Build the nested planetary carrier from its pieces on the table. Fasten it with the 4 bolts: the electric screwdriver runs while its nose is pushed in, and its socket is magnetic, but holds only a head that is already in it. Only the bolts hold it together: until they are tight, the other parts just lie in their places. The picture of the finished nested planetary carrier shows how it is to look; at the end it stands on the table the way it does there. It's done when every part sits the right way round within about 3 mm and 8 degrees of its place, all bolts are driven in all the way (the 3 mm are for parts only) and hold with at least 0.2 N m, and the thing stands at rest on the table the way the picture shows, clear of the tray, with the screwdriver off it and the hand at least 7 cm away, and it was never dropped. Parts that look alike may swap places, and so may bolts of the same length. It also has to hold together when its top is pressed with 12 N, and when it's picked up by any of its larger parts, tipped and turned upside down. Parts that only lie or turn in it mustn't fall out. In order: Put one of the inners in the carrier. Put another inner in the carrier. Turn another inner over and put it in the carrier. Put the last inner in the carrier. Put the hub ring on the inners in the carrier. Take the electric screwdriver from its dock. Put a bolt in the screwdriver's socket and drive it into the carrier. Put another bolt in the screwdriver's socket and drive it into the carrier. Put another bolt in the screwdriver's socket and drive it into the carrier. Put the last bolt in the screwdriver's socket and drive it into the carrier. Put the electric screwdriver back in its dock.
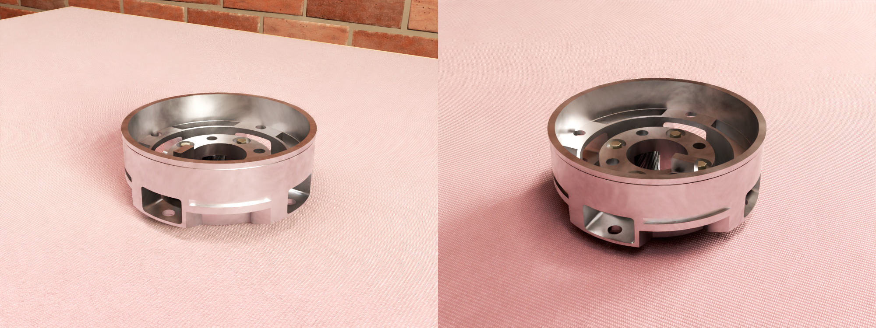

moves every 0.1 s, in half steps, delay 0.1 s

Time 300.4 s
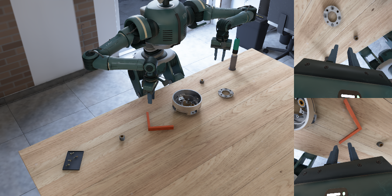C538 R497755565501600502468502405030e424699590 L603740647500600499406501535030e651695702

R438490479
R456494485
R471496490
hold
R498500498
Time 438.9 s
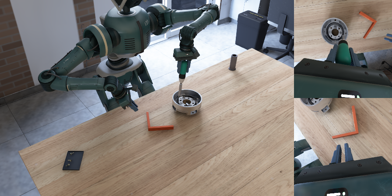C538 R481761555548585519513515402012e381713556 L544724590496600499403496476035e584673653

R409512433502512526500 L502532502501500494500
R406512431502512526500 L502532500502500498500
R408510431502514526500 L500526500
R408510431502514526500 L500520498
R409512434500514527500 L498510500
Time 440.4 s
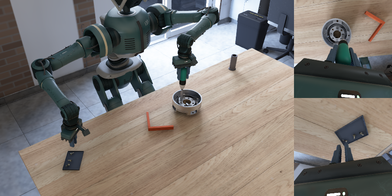C538 R409769502488599512466507406012e375699559 L544733590501600500403501476035e584676651

R456534467497506513500
R475540479498504509500
R489538488
R497532495
R500524500
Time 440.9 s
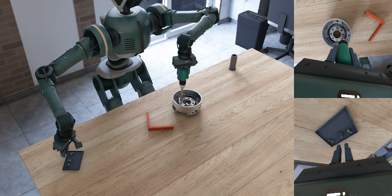C538 R400779495480597510462502408012e379708556 L544733590501600500403501476035e584676651

R500514500
R500506500
hold
hold
hold
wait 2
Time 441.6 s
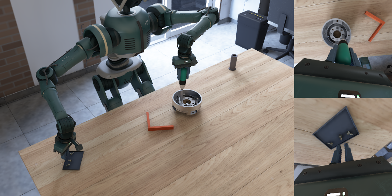C538 R400781495480597510462502407012e379709556 L544733590501600500403501476035e584676651

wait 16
L500500500
L500504498
L500508498
L500508498
L500506500
L498506500
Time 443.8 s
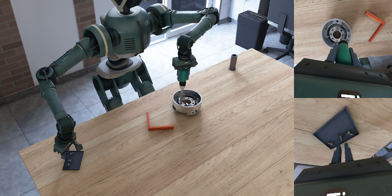C538 R400781495480597510462502407012e379709556 L544735589501600500403501476035e584677650

L498504500
L500502500
hold
hold
hold
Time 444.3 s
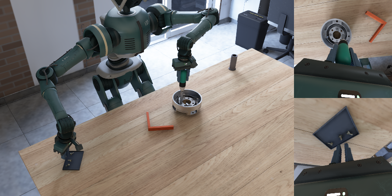C538 R400781495480597510462502407012e379709556 L544736589501600500403501476035e584677650

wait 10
L500500500
L500504500
L498510500
L498512500
L500512500
L500514500
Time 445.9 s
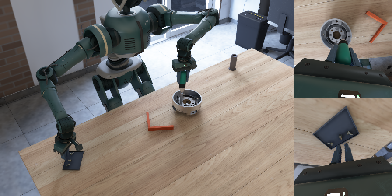C538 R400781495480598510462502407012e379709556 L544738589501600500403501476035e584678650

L500514500
L500512500
L500512500
L500514500
hold
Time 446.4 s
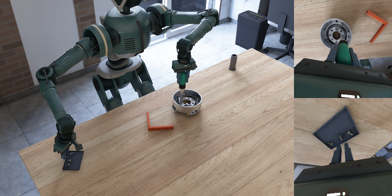C538 R400781495480598510462502407012e379709556 L544739589501600501403501476035e584678650

L500514502
hold
L500514500
L500516500
hold
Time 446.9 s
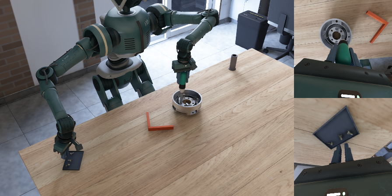C538 R400781495480598510462502407012e379709556 L544739589501600500403501476035e584679650

hold
hold
hold
hold
L500514500
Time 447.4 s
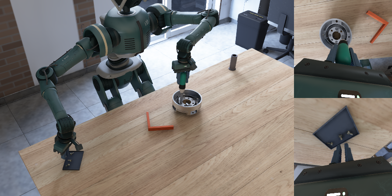C538 R400781495480598510462502407012e379709556 L544739589501600500403501476035e584679650

L500516500
hold
hold
hold
hold
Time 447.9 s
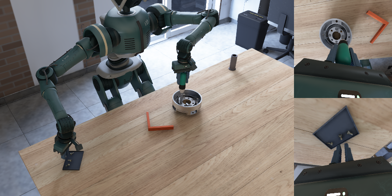C538 R400781495480598510462502407012e379709556 L544740589501600500403501476035e584679649

hold
L500514502
L500516502
hold
hold
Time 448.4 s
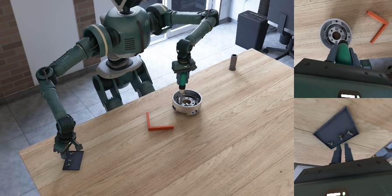C538 R400780495480598510462502407012e379709556 L544740589501600500403501476035e584679650

hold
L502514500
hold
R502500500
hold
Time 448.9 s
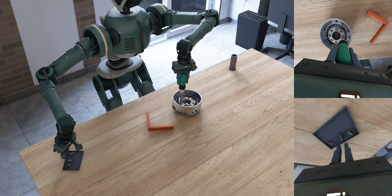C538 R400780495480598510462502407012e379709556 L544740589501600500403501476035e584679650

hold
hold
hold
Le512588497
hold
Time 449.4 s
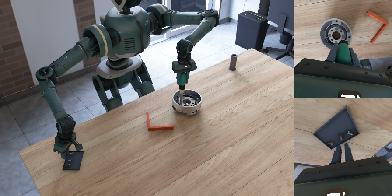C538 R400780495480598510462502407012e379709556 L544740589501600500403501477035e584679650

hold
hold
hold
hold
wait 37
R503502497
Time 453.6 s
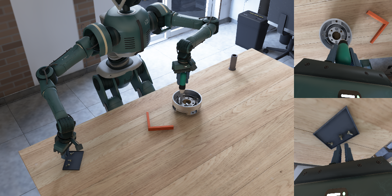C538 R400780495480598510462502407012e379709556 L544740589501600500403501476034e585689649

R507504496500502502500
R509508496
R509508496500502500500
R509508496500502500500
R509508496
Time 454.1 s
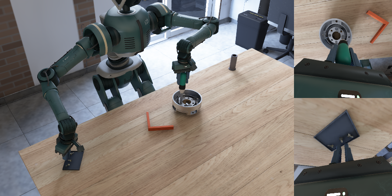C538 R402782494480597510461502408012e381711556 L544740589501600500403501476034e585689649

R510510498
R506510499500502500500
R502510498
R500512498
R500512500
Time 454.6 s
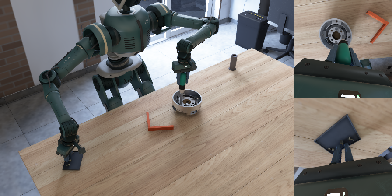C538 R403784494480597511460502409012e383713555 L544740589501600500403501476034e585689649

R500510500
hold
hold
hold
R502502500
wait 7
R500502500500500500488
